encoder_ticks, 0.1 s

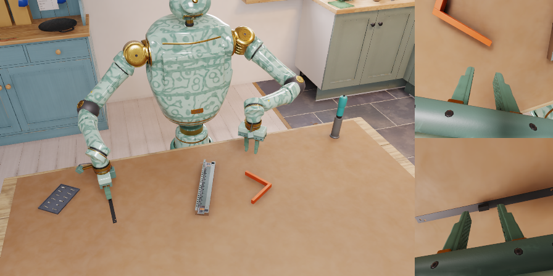R joints 21 50 -18 89 87 -109 130, 428 -449 42, 0 0 -100, -100 -8 0, 43. L joints 59 40 -69 111 102 -118 64, 421 170 119, 1 0 -100, -65 -76 -1, 31. Torso joints 342. Base. Camera 1578 -330 1108, -78 21 -60, 27 96 -1
2289,2622,1845,3055,3038,806,3532,43,2722,2498,1264,3311,3203,710,2774,31,342,0,0,2048

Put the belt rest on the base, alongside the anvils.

2289,2619,1845,3051,3034,810,3528,43,2722,2498,1263,3310,3203,710,2774,31,342,0,0,2048
